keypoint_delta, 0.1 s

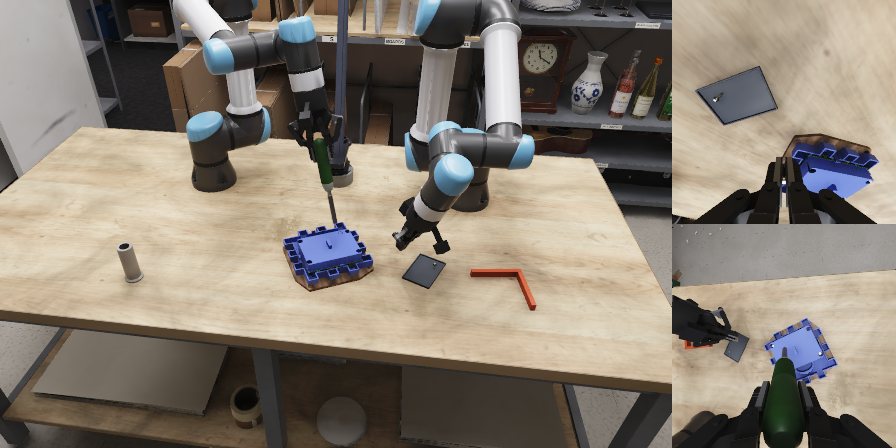R -37 583 1060, 18 96 -21, -97 20 10, 30. L 165 787 965, -27 91 31, -78 -2 -63, 3. Camera 917, 0 60 80, 100 0 0

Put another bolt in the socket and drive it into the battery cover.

R527491517509485476549484467 L490509474465463545457463540
